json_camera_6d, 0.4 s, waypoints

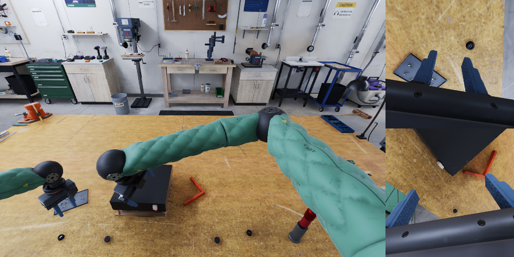R -192 231 640, 17 61 77, 39 -76 52, 110. L -538 343 712, -3 87 49, -49 41 -77, 42. Camera 1567, 1 -84 -54
{"right": {"position": [-0.192, 0.231, 0.640], "rotation": [-0.906, -0.209, 0.367, 0.385, -0.765, 0.516], "gripper": 0.110}, "left": {"position": [-0.538, 0.343, 0.712], "rotation": [0.871, 0.267, -0.413, -0.491, 0.415, -0.767], "gripper": 0.042}}

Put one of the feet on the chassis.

{"right": {"position": [-0.190, 0.229, 0.636], "rotation": [-0.906, -0.207, 0.369, 0.385, -0.763, 0.518], "gripper": 0.110}, "left": {"position": [-0.578, 0.435, 0.705], "rotation": [0.862, 0.277, -0.424, -0.507, 0.458, -0.731], "gripper": 0.038}}
